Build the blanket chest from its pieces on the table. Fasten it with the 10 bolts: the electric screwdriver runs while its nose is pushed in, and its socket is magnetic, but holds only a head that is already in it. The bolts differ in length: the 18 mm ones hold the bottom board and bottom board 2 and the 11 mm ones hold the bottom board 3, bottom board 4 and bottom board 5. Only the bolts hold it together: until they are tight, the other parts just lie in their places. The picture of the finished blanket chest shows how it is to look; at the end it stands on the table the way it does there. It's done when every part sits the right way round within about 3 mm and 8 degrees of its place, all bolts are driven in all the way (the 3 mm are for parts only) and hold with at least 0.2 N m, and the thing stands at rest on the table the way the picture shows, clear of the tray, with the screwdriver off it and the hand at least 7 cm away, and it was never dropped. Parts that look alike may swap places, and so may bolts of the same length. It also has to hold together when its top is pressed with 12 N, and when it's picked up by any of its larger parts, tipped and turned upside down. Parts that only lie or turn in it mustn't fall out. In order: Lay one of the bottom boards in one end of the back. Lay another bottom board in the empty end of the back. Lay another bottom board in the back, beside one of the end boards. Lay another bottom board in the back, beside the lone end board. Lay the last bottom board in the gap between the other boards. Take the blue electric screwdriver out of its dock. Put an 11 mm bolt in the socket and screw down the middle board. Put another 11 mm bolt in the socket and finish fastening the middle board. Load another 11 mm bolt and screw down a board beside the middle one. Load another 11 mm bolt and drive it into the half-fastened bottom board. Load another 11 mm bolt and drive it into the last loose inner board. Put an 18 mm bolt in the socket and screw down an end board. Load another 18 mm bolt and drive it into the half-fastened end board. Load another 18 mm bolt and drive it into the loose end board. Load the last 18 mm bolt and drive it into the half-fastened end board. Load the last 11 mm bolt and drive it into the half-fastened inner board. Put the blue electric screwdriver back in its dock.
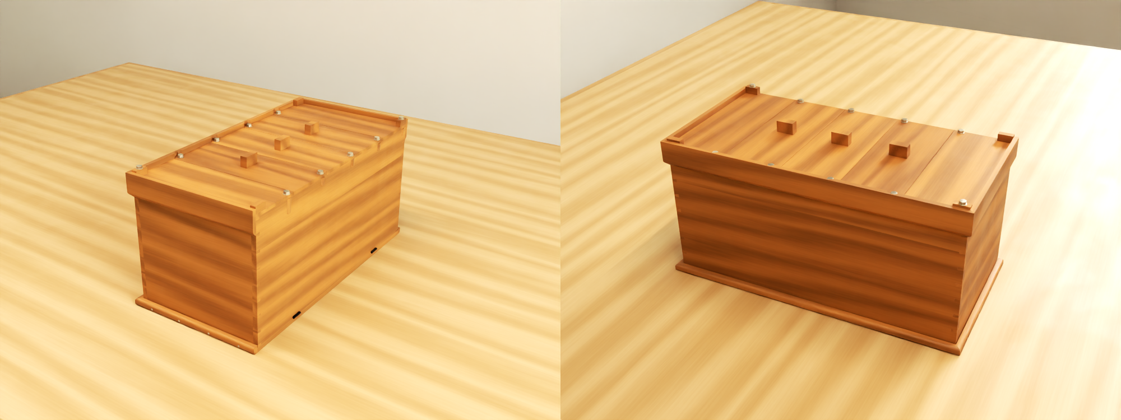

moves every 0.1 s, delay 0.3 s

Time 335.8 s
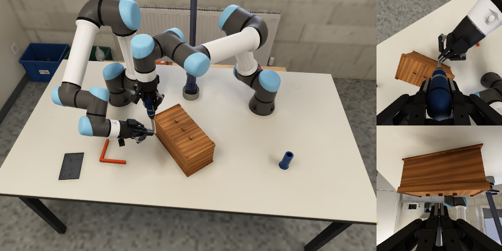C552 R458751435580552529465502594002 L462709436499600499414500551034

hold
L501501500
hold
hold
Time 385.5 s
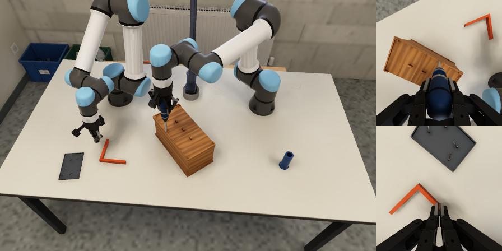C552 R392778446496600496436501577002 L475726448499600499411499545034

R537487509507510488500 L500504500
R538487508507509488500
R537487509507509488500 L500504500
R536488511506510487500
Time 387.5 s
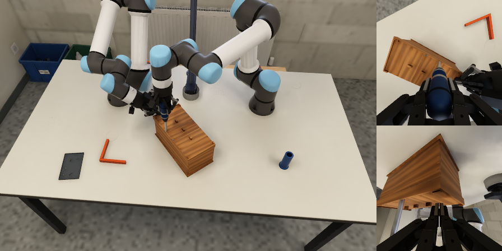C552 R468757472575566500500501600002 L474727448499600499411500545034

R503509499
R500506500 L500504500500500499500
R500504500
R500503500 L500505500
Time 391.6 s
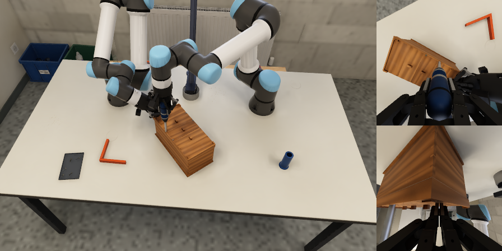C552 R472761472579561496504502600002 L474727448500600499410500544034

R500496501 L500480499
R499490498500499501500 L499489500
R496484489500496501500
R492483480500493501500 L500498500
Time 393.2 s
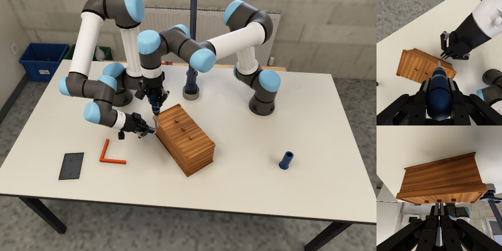C552 R458750436570567524466501594002 L465705439499600499416500554034

R500500500 L498497498
hold
hold
R500500500
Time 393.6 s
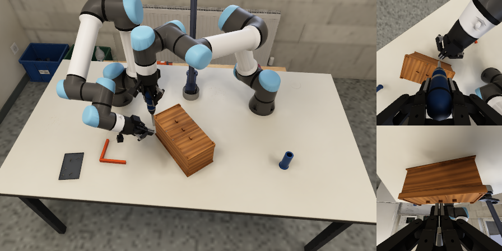C552 R458750435569568525465501594002 L463702437499600499417500556034

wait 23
L499502500
L499506500
L499508499
L499507499
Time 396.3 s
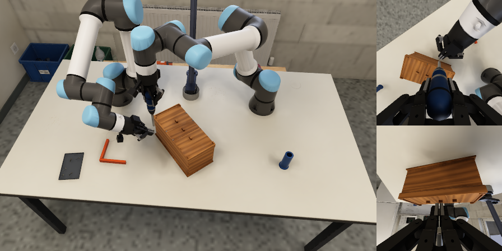C552 R458750435569568525465501594002 L463702437499600499417500556034

L499506500500499500500
L499505500
L499505500
L500505500
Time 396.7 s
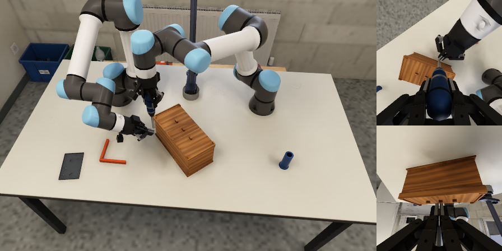C552 R458750435569568525465501594002 L462706437499600499417500556034

L500503499
L500501499
L500501499
L500501500
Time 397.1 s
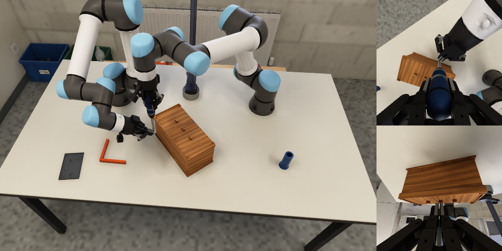C552 R458750435569568525465501594002 L462708437499600499417500556034

L500501500
L500501501
hold
L500500500
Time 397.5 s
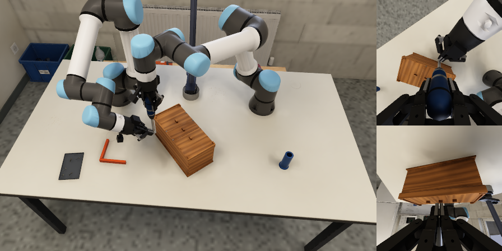C552 R458750435569568525465501594002 L462709436499600499417500556034

L500500500
hold
hold
R500499500
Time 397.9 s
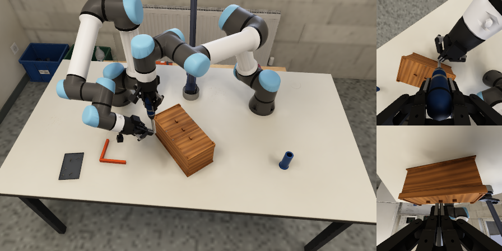C552 R458750435569568525465501594002 L462709437499600499417500556034

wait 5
L499500499
hold
L499500499
hold
L499499500500499501500
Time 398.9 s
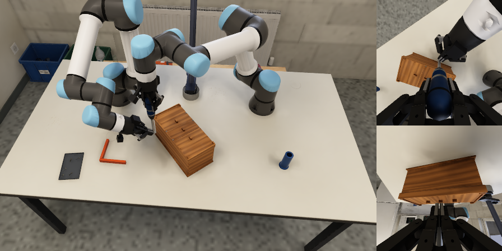C552 R458750435569568525465501594002 L462709436499600499417500556034

L500498501500496501500
L500499501500494501500
L500499500500493501500
L500499500500495500500
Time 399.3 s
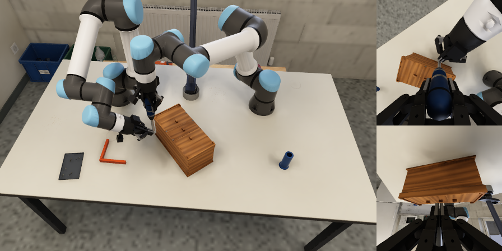C552 R458750435569568525465501594002 L462710436499600499416500555034

L500499499500502500500
L500499499500508500500
L500499499500510501500
L500499500500510501500
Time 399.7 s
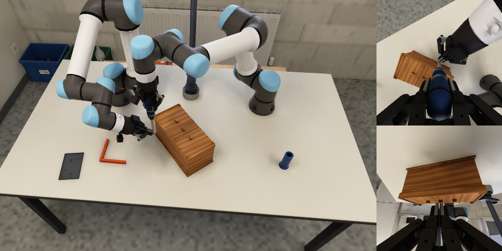C552 R458750435569568525465501594002 L462710436499600498412500548034

R500500500 L500499500500508500500
L500499500500506500500
L501499500500502500500
L501499500500498500500
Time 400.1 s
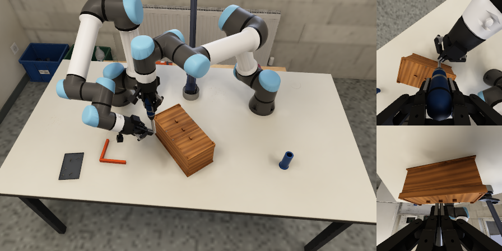C552 R458750435569568525465501594002 L462710436499600499420500560034

L500499500500496500500
hold
L500498500
L500498500500499500500
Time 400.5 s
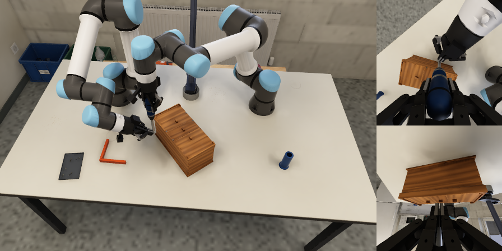C552 R458750435569568525465501594002 L462710436499600499421500562034

hold
hold
hold
hold
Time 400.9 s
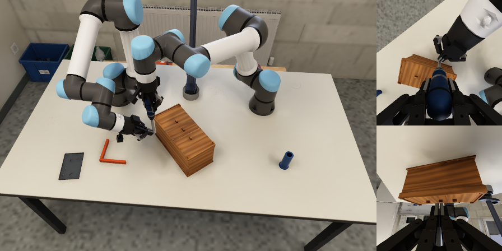C552 R458750435569568525465501594002 L462710436499600499420500560034

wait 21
L500499500
L500500500
hold
hold
hold
R500501500500500500514
hold
R499500500
R496500499500500500488
R490501497
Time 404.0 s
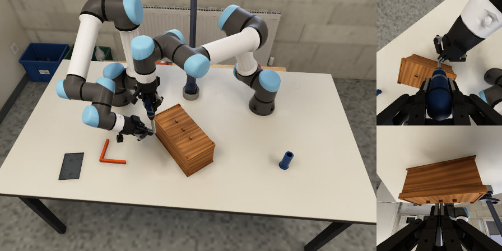C552 R458750435569568525465501594017 L462710436499600499420500559034

R479502494 L500497500
R469504492499500502500 L500495500
R462511493497499507500 L503492500
R457518496496498512500 L506492501
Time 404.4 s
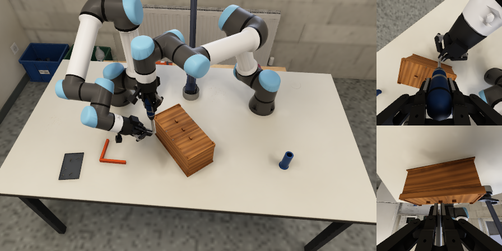C552 R455750434569568525465501594007 L462710436499600499420500559034

R456522500495498515500 L513495504500499500500
R456523502493498517500 L520500507500498500500
R458522503493498518500 L526503508500497500500
R457522502493498518500 L530505509500497500500
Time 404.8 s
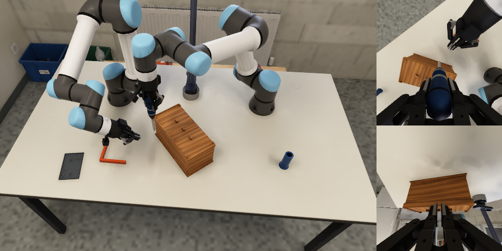C552 R440755431563575523464501593007 L463707436499600499420500559034

R456522501493498518500 L533505510500497500500
R453522500493498518500 L537505510499497499500
R452523499492498518500 L540505511500496499500
R452523498492498518500 L542506511500496500500
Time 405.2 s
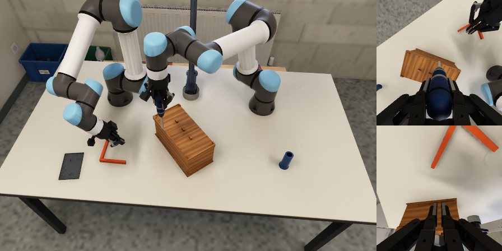C552 R419766432540590515461502592007 L475709440498600499417499556034

R454523499492498518500 L542506511500496500500
R455523501492499518500 L540506510500496499500
R456521502492499518500 L534505509500497499500
R455520502492498518500 L529504509500497499500
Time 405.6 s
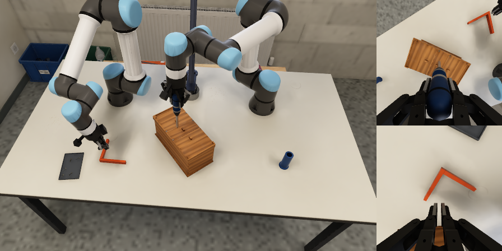C552 R398775431516599506458502591007 L493712445498600499414499551034

R454520501492498518500 L524503509500497499500
R455520501492498517500 L520503507
R461518501493498515500 L516503505500499499500
R470514500494499513500 L513503503
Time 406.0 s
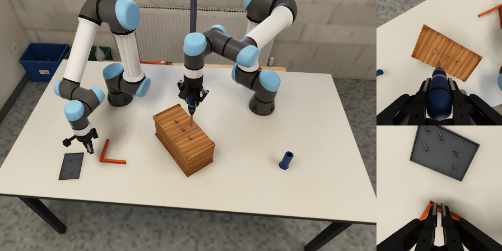C552 R378785431492600494455501589007 L507715449499600499412499547034

R480510500495500509500 L508502501500499500500
R487507501497500506500 L504502501
R494503500
hold
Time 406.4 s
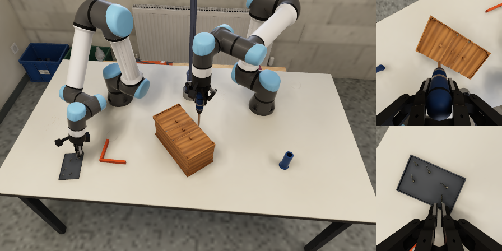C552 R363791431473595485453501588007 L514717451499600499411500545034

hold
hold
hold
hold
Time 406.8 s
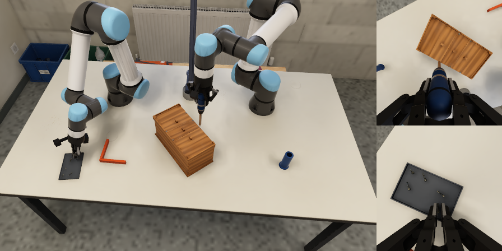C552 R360793431470594483453501588007 L514718452499600499411500545034

hold
hold
hold
hold
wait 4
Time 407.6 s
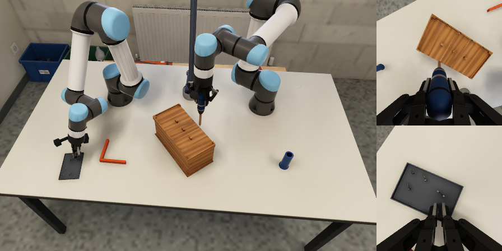C552 R360793431470594483453501588007 L514718452499600499411500545034

hold
hold
hold
hold
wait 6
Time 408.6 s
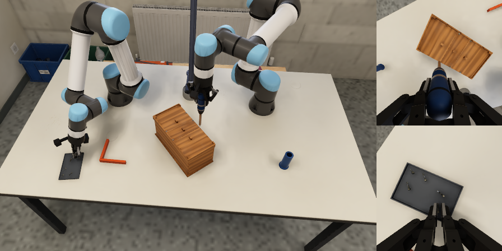C552 R360793431470594483453501588007 L514718452499600499411500545034

hold
hold
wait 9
R500501500 L500500500
R499503500 L501503501
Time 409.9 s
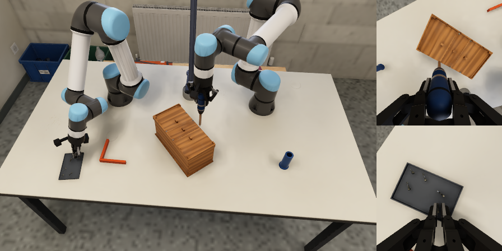C552 R360793431470594483453501588007 L514718452499600499411500545034

R499504499 L501505502
R500504499 L501506502
R500503499 L501505501
R500503500 L501504501
R500503500 L501503501
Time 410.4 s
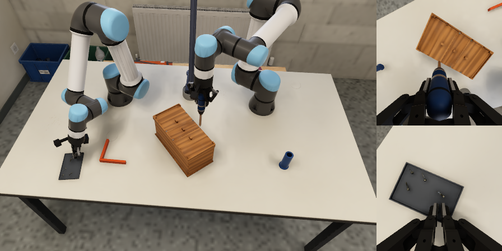C552 R360794431470594483453501588007 L515719452499600499411500545034

R500503500500499500500 L500503501
R500502499 L500502500
R500502499 L500502500
R500502500
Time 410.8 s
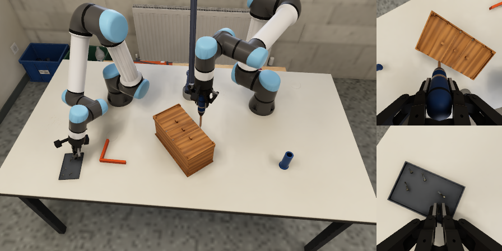C552 R360795431470594483453501588007 L515721453499600499411500545034

R500502500 L500501500
R500502500 L501501500
R501502500 L501501500
R501502500 L500501501
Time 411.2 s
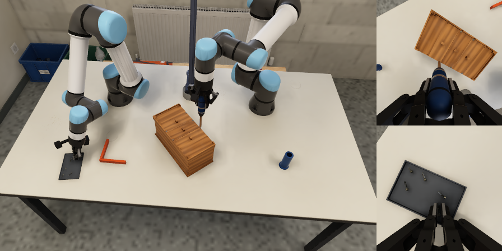C552 R360796431470594483452501588007 L515723453499600499411500545034

L499501500
R499501500
L501500500
L501500501
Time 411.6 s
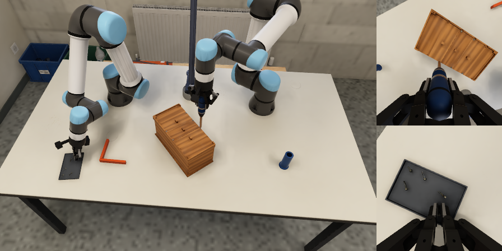C552 R360797431470594483452501588007 L515724453499600499411500545034

L500500501
hold
L499500500
hold
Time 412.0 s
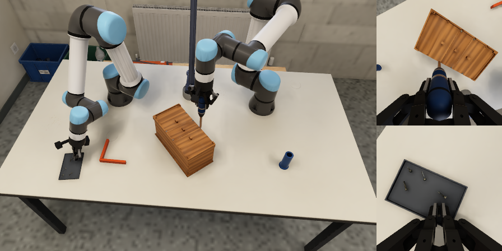C552 R360797431470594483452501588007 L515724453499600499411499545034

hold
L500499499
L501500499
L501500500
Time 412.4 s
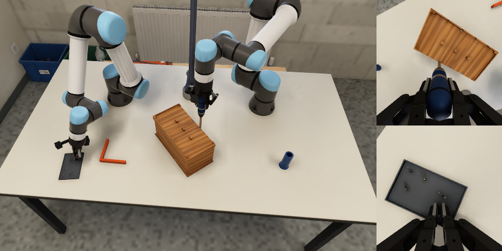C552 R360797431470594483452501588007 L515724453499600499411500545034

hold
hold
hold
hold
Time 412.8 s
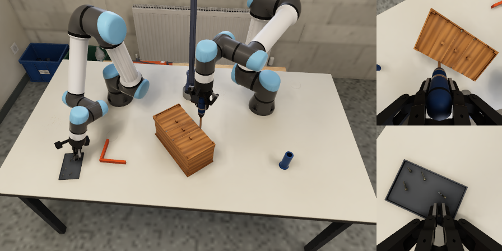C552 R360797431470594483452501588007 L515725453499600499411500545034

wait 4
R500501500500500500493
hold
L499499500
hold
hold
L499500500
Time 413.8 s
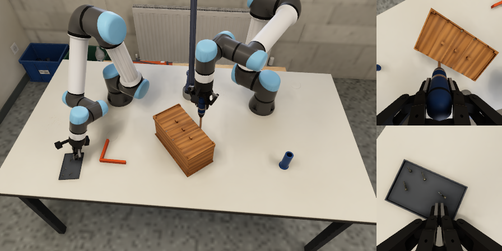C552 R360797431470594483452501588002 L515725453499600499411500545034

R500500500
R500496499 L500501500
R500491499 L500501500
R500488500
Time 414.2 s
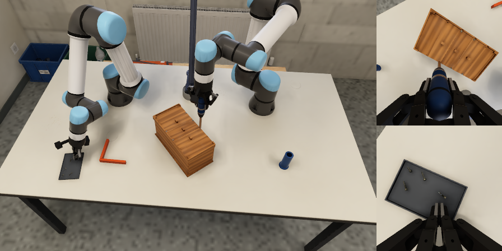C552 R360797431470594483452501588002 L515725453499600499411500545034

R500490501
R500494500
hold
hold
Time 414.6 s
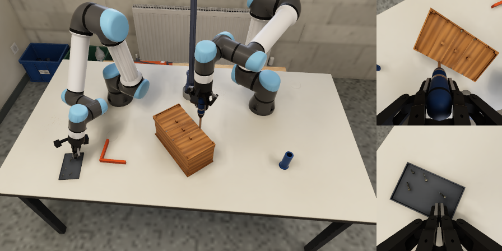C552 R360793431470594483452501588002 L515725453499600499411500545034

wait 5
L500500500
hold
L500499500
L501498500
hold
hold
hold
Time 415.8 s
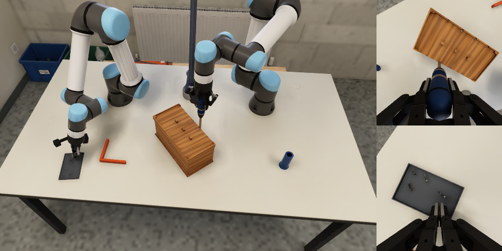C552 R360792431470594483452501588002 L515725453499600499411500545034

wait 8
R501500500
R502499501 L500501500
R504498501500500499500 L500504501
R507497501501500498500 L500505501
R511496502502501497500 L500506500
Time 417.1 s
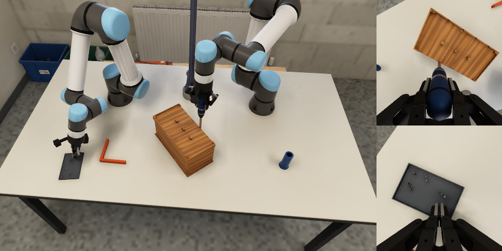C552 R361792431470594483452501588002 L515725453499600499411500545034

R516495503502501496500
R519494503502500495500
R523493504503500493500 L500504500
R527491504504501492500
